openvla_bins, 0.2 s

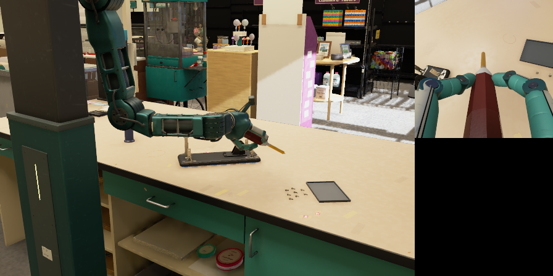R 165 6 1365, 68 41 61, 10 77 -63, 24, tips 0 -21 151, 18 11 151, -16 9 151. Base. Camera 543, -1 -96 -28

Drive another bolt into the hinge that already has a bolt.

126 107 139 121 103 134 15 128 128 128 128 128 128 128 128 128 128 128 128
